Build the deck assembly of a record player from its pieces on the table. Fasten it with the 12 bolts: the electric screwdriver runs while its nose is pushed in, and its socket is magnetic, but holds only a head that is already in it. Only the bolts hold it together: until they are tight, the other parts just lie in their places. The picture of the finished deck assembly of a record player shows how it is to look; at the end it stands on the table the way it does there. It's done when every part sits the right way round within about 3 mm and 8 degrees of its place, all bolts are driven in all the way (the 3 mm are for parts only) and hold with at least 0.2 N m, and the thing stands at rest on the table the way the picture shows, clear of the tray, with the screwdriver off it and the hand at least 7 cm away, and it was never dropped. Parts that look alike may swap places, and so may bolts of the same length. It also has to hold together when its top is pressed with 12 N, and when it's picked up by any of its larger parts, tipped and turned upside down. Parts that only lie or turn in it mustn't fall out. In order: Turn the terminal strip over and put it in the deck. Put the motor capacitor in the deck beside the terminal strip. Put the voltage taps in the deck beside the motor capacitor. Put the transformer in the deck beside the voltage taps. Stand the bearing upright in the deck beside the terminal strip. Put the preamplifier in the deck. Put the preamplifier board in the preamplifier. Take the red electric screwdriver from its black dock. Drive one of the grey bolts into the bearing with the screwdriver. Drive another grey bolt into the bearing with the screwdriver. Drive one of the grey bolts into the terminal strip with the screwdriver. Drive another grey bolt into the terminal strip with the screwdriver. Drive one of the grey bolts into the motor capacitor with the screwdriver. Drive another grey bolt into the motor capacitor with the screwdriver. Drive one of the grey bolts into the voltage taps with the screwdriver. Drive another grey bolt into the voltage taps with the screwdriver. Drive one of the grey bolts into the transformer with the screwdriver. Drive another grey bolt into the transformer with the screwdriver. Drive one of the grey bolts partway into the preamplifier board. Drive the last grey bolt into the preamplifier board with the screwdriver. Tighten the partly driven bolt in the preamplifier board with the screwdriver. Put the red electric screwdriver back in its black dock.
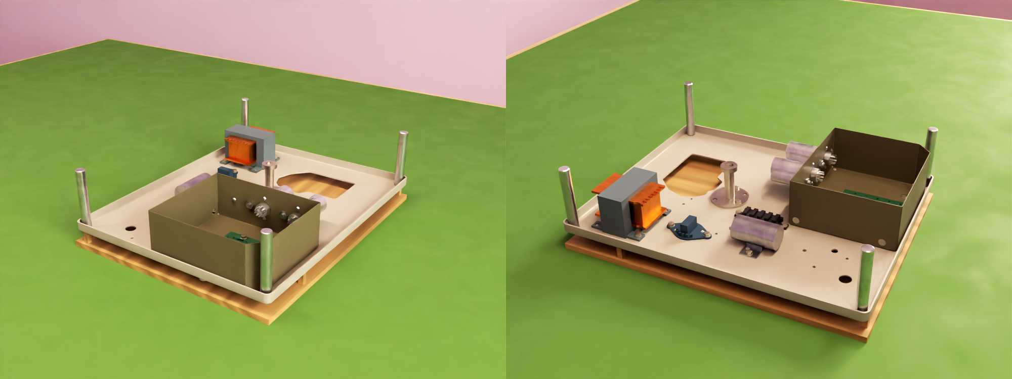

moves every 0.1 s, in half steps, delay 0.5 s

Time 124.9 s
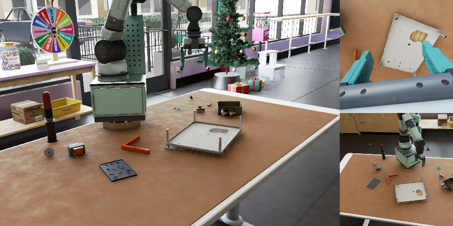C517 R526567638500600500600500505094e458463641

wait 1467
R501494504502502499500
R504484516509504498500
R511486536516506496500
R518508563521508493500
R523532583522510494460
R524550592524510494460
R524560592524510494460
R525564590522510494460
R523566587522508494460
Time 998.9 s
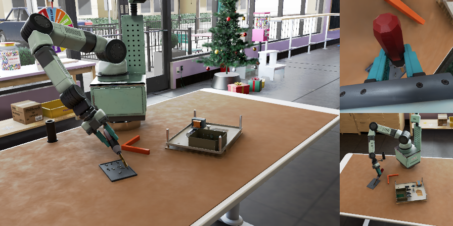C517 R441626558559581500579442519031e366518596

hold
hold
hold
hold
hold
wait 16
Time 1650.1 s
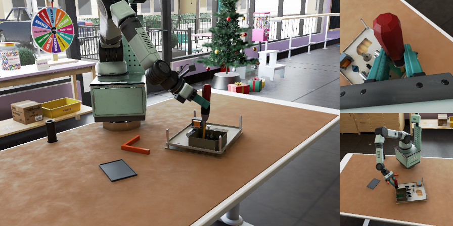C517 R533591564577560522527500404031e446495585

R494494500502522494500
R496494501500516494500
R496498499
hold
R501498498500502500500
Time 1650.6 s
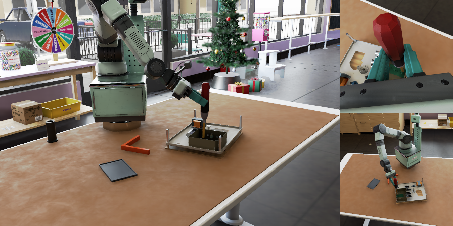C517 R531589564582558498497500400031e435493585

hold
hold
hold
hold
hold
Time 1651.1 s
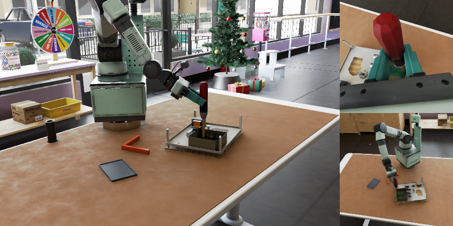C517 R530589564583555490488500401031e437490587

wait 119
R500486500
R499472502500498500500
R506474516500492500500
R516490531500484500500e488508492
R525514551500476500500
R529532560501472498500
R525544553501474498500
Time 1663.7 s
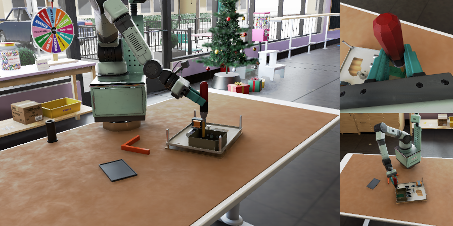C517 R530588564582556490487500401031e437489587

R512544530501482498500
R505540514501490498500
R501532504
R500518500
hold
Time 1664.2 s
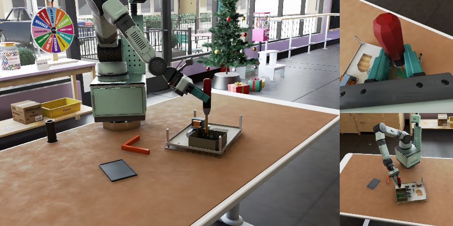C517 R535588573583556503503500400031e436493585

hold
hold
R501498498500500500500
hold
R500498500
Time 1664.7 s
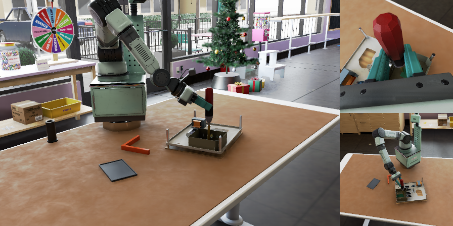C517 R537597577583555510512500401031e439501580

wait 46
R500500500
R500504500
R500508500
hold
hold
R498502499
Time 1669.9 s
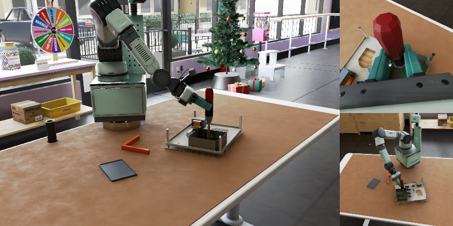C517 R537597577583555510512500401031e439501580

R498506499
R500506500
hold
hold
hold
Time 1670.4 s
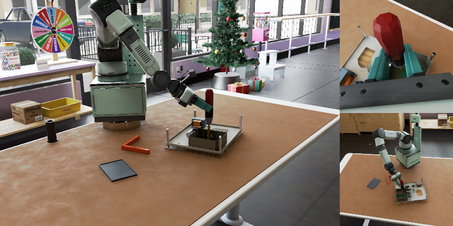C517 R537599577583555510512500401031e439502579

hold
hold
hold
hold
hold
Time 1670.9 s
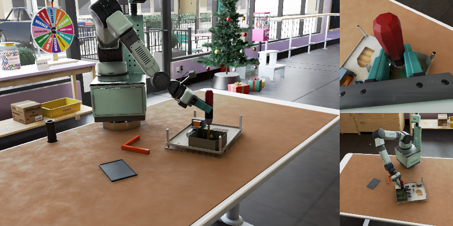C517 R537600577583555510512500401031e440502579

hold
hold
hold
hold
hold
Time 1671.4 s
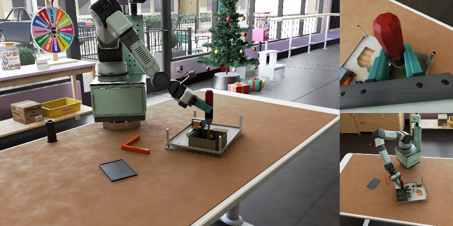C517 R537600577583555510512500401031e440502579

hold
hold
hold
hold
hold
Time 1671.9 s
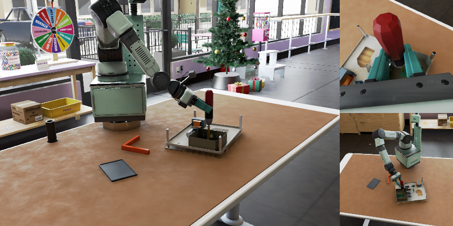C517 R537600577583555510512500401031e440502579

hold
hold
hold
hold
hold
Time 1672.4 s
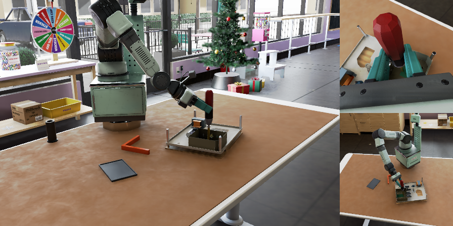C517 R537600577583555510512500401031e440502579

hold
hold
hold
hold
hold
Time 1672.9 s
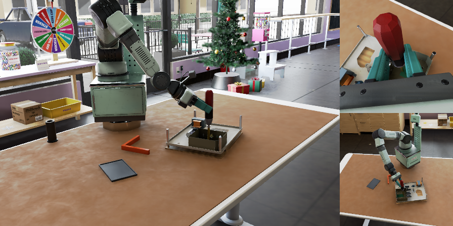C517 R537600577583555510512500401031e440502579

hold
hold
hold
hold
hold
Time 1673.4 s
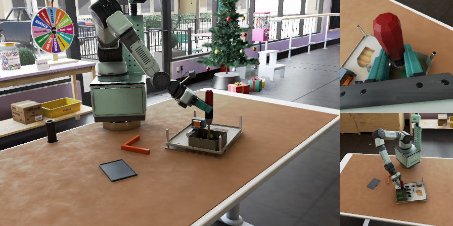C517 R537600577583555510512500401031e440502579

hold
hold
hold
hold
hold
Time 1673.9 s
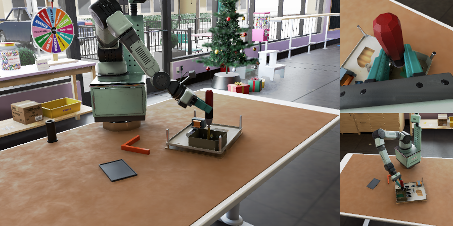C517 R537600577583555510512500401031e440502579

hold
hold
hold
hold
hold
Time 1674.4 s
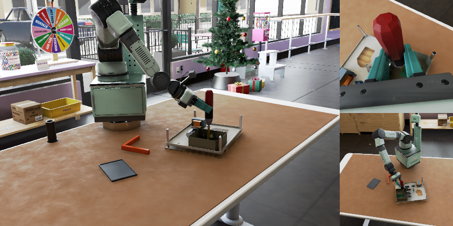C517 R537600577583555510512500401031e440502579

hold
hold
hold
hold
hold
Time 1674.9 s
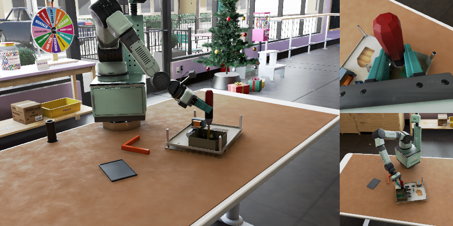C517 R537600577583555510512500401031e440502579

hold
hold
hold
hold
R500500500
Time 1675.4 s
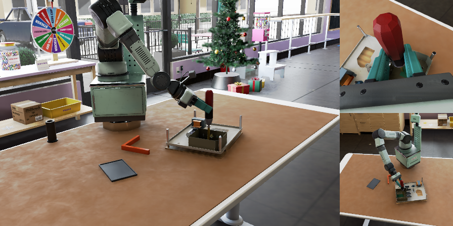C517 R537600577583555510512500401031e440502579

R500504500
R500508500
R500510500
R500508500e498512493
R500508500
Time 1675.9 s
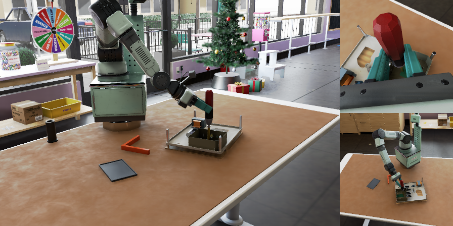C517 R537600577583555510512500401031e440502579

hold
hold
hold
hold
hold
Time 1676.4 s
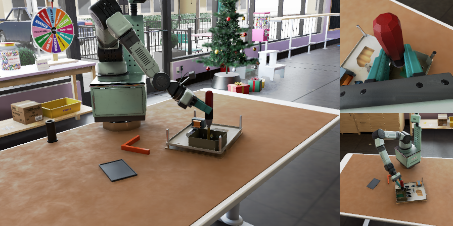C517 R537601577583555510512500401031e439503578

hold
R500508500
hold
hold
hold
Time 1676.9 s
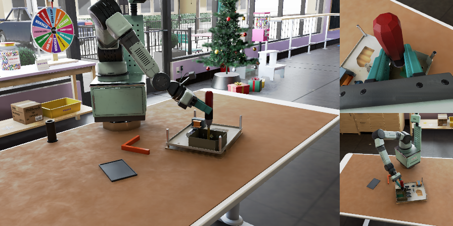C517 R537601577583555510512500401031e439504578

hold
hold
hold
hold
hold
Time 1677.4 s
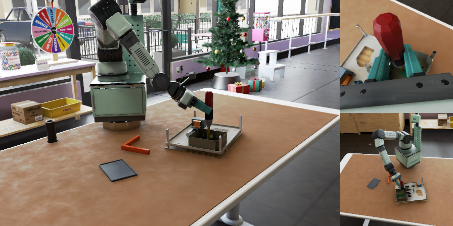C517 R537601577583555510512500401031e439504578

hold
hold
R500508500
hold
hold
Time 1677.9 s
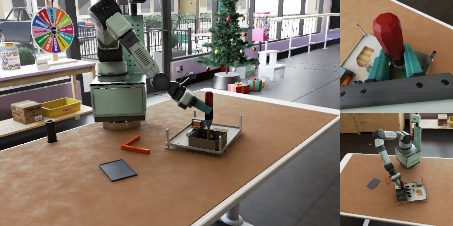C517 R537601577583555510512500401031e439504578

hold
hold
hold
hold
hold
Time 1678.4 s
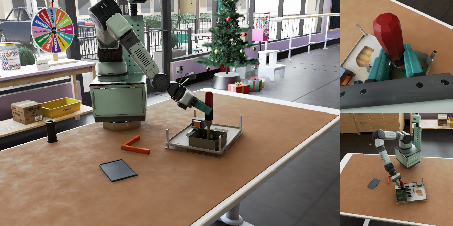C517 R537601577583555510512500401031e439504578

hold
hold
hold
hold
hold
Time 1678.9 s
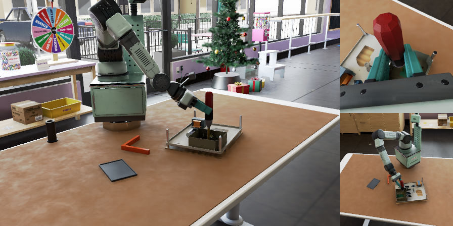C517 R537601578583555511513500401031e439504578

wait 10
R500500500
R500490500
R500474500
R500452500
R500442500
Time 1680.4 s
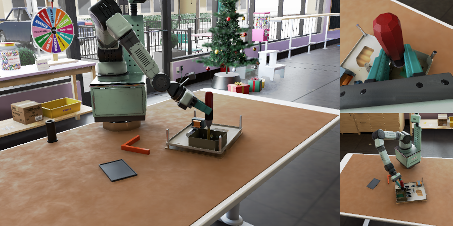C517 R537601577583555510512500401031e439504578

R498446499
R498464499
hold
R500496500
hold
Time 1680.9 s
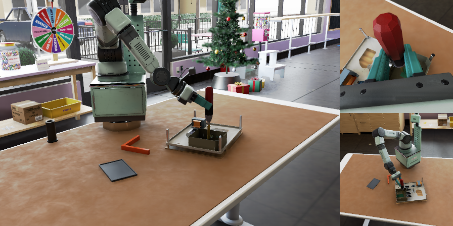C517 R537594577583555510512500401031e438500580

R500498500
hold
hold
hold
hold
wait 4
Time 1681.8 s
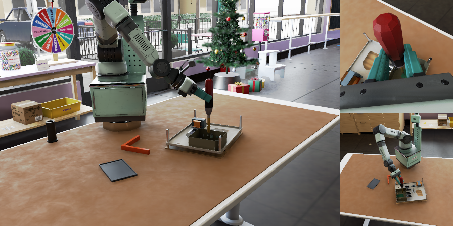C517 R537589577583555510512500401031e436494584

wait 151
R492484500
R478466496
R452456493
R424456489500502500500
R404462488499504502500
R395468490499504502500
R392474493500504500500
R394480493500504500500
R390482494502506501500
R389482496501506502500
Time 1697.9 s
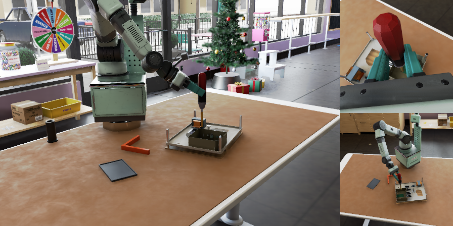C517 R528581576583555509511500401031e430486590

R388484498499506502500
R390486499499506502500
R389488503500508500500
R390488507500508500500
R387490510500508500500
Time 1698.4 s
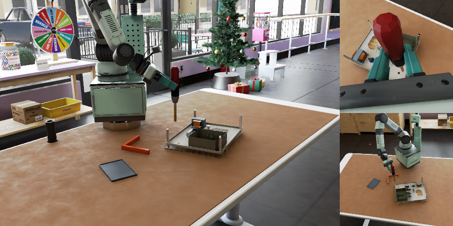C517 R500575574582556506507500400031e417475603

R391490511499508502500
R388492515499510502500
R390492515500510500500e470494535
R389494519500510500500
R388496521500510500500
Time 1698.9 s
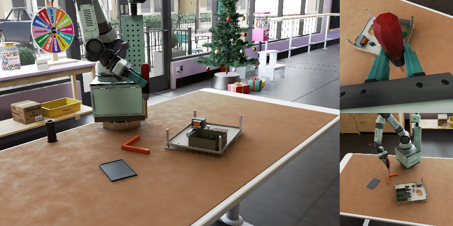C517 R471571575582557500500500400031e409468616

R388498523499510502500
R390498523500510500500
R391498528500510500500
R388498529500512500500
R392500530500512500500
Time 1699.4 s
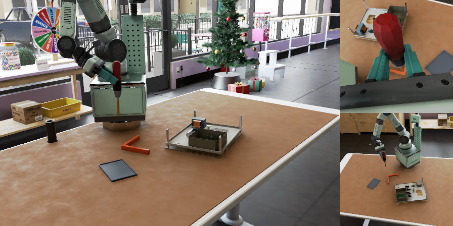C517 R443569579581558493492500400031e402465626

R391502532500514500500
R390504536500514500500e450516522
R394506537499514498500
R395510541499514498500
R397514542499514498500
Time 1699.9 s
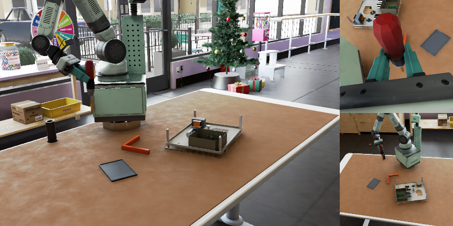C517 R414568587579559485482500402031e395466632

R398518544499516498500
R400524545499516498500
R414532541499516498500
R431542533499516496500
R459554522499512496500
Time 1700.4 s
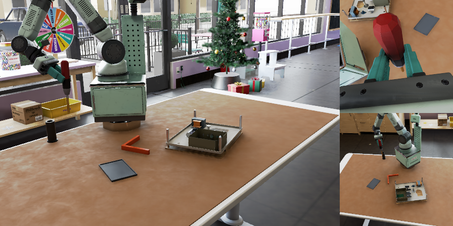C517 R387570596578558475470500405031e383470637

R483562510
R498570501500502500500
R500572500
R502562499
R500552500
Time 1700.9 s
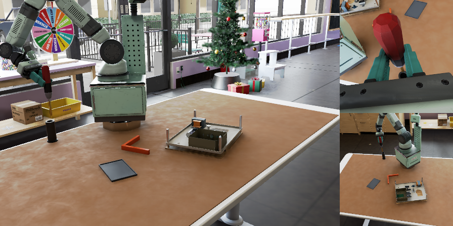C517 R364577607575556464457500410031e368480641

R500534500
hold
hold
hold
R500498500
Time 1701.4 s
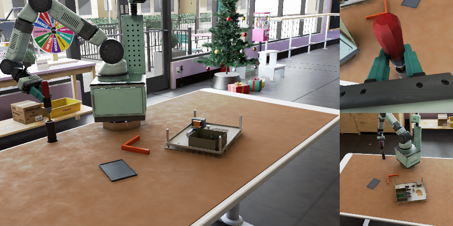C517 R362594608574555462454500411031e358491640

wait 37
R500502500e496502507
R500506500
R498512501
R500518500
R500520500
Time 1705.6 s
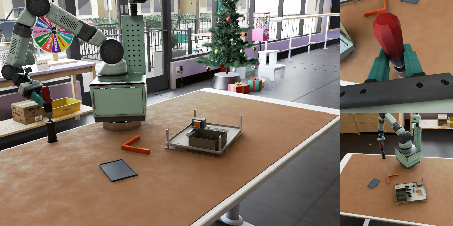C517 R362599608574555462454500411031e355494639

R500518500
R500514500
R500512500500500500519
R500508500
hold
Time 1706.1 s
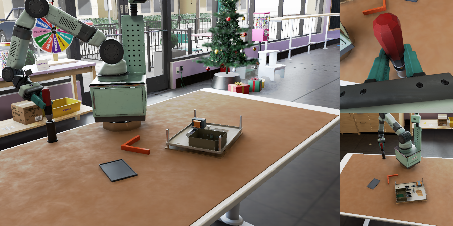C517 R362602608574555462454500411031e354496640

hold
hold
hold
hold
hold
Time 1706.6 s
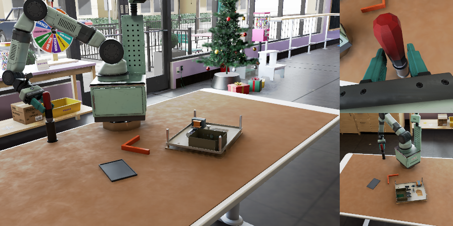C517 R362605608574555462454500411048e352499639

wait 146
R495498503
R486490506
R476482512
R471476515
R469470516
R469456516
R473450513
R483458508
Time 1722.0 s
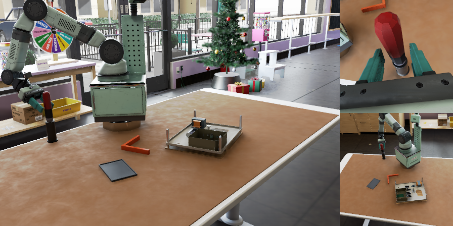C517 R360604609574555462454500411050e352499640

R491474504
R496486501
hold
R500500500
hold
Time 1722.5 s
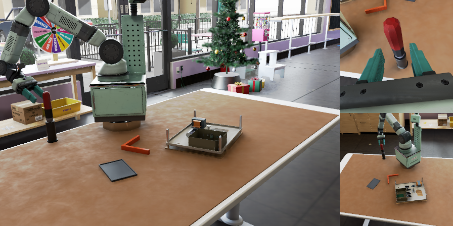C517 R353594613574556462454500411050e354494642

hold
hold
hold
hold
hold
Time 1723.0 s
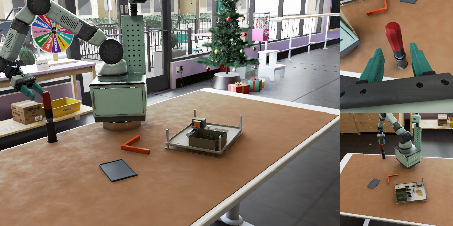C517 R352591613574555462454500411050e355493643

hold
hold
hold
hold
hold
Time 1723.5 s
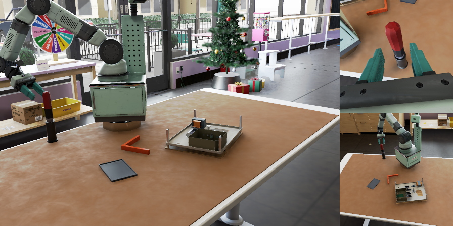C517 R352592613574555462454500411050e355493643

done
